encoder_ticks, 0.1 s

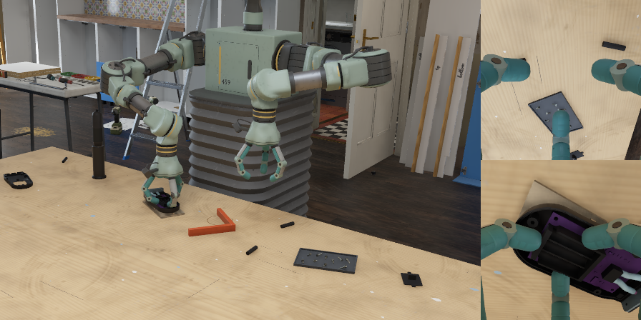R joints 82 9 -108 91 -124 83 -3, 463 21 24, 3 2 -100, -42 -90 -3, 41, tips 0 -27 133, 25 14 133, -25 14 133. L joints 105 62 -112 116 -116 94 -130, 428 328 170, 1 0 -100, -90 -43 -1, 60, tips 0 38 140, 33 -19 139, -33 -19 140. Torso joints 355. Base. Camera 1743 1206 689, -78 -56 -29, -59 81 3
2977,2145,819,3080,632,2988,2016,41,0,-27,133,25,14,133,-25,14,133,3242,2754,776,3372,724,3123,570,60,0,38,140,33,-19,139,-33,-19,140,355,0,0,2048

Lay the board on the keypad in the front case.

2975,2145,818,3080,630,2987,2016,26,0,-25,132,15,12,128,-14,12,128,3242,2753,776,3372,724,3123,571,60,0,38,140,33,-19,139,-33,-19,139,355,0,0,2048
